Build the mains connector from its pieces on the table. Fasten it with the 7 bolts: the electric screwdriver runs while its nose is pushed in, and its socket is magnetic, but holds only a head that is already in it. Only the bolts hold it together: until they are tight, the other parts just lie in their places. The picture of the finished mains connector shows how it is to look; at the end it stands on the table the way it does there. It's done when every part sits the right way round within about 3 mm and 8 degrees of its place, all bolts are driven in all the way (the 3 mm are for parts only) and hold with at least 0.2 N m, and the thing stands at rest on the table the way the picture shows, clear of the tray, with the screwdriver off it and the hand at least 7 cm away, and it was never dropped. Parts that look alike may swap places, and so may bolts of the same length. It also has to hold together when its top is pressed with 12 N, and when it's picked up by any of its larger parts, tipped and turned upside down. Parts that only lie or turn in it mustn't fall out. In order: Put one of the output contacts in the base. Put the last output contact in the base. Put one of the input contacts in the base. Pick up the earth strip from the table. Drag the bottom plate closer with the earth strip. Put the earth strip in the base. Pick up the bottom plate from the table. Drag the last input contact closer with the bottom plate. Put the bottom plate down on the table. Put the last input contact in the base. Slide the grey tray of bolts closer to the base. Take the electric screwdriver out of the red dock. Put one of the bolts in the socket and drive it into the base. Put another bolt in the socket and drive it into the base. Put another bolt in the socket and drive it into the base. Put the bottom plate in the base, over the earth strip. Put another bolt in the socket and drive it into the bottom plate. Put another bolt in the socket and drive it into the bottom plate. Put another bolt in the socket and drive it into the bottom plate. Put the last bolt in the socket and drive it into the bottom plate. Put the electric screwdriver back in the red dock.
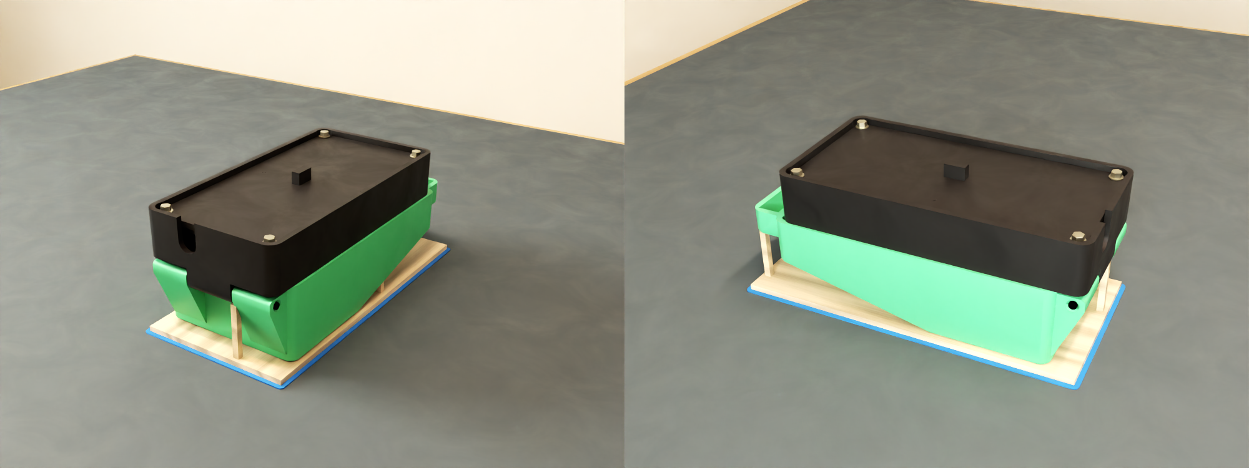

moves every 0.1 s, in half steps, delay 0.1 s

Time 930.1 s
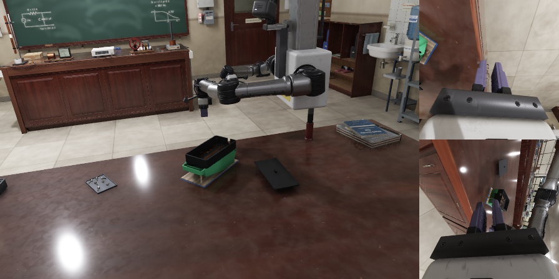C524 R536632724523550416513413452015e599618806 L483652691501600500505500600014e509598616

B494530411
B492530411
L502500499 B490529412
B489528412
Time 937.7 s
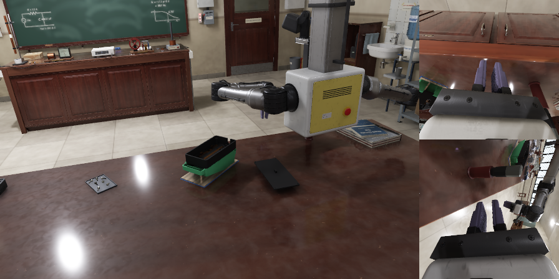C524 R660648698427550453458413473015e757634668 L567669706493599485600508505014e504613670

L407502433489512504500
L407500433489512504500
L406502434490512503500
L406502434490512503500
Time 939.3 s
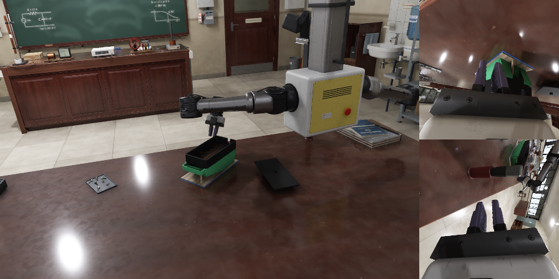C524 R660648698427550453458413473015e757634668 L488670649474589463594513467014e469609596

L407498435490512503500
L407500435490512503500
L405500436491512505500
L404500435490512506500
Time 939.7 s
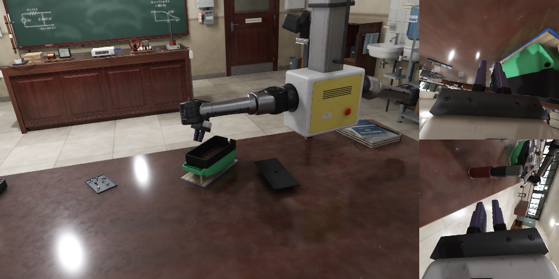C524 R660648698427550453458413473015e757634668 L468670635469586459590512458014e470609578

L404500435489512504500
L405502436490512503500
L405502436491512505500
L406502438491512505500e516506459
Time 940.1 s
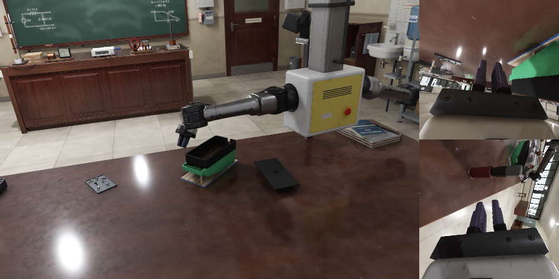C524 R660648698427550453458413473015e757634668 L448670621464582455586511450014e474609565

L406500438491512505500
L406500438491512505500
L405498436491512505500
L405500436490512503500
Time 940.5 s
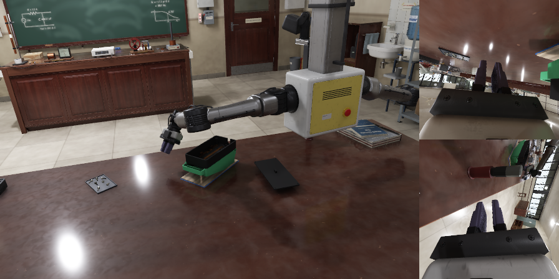C524 R660648698427550453458413473015e757635668 L425670605457577452580508441014e477609557

L406500438493514504500e507504487
Re499494498 L406500438491514505500
L406498438491512505500e500504500
Re499494498 L405498441491512505500
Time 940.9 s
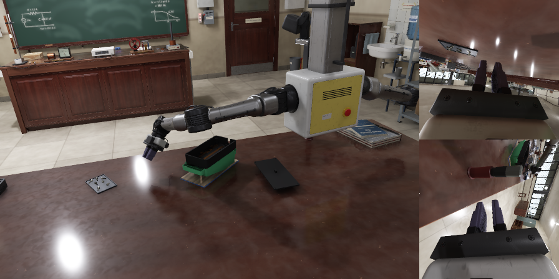C524 R661648698427550453458413473015e757635668 L408670593452573451575505434014e478609556

L406502438491512505500e494510515
Re500490500 L407500440491512505500
L408506442493514504500
L418510452493512504500
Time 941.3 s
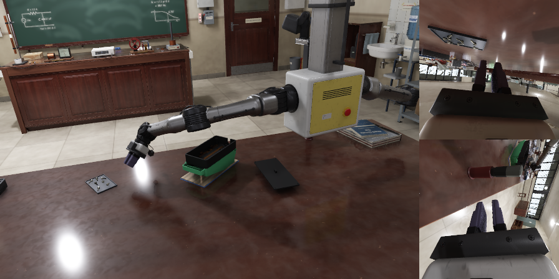C524 R660648698427550453458413473015e757635668 L388670579447568450570502428014e476609559

L436524463495508503500
L459526480497506502500
L482526492
L495520503
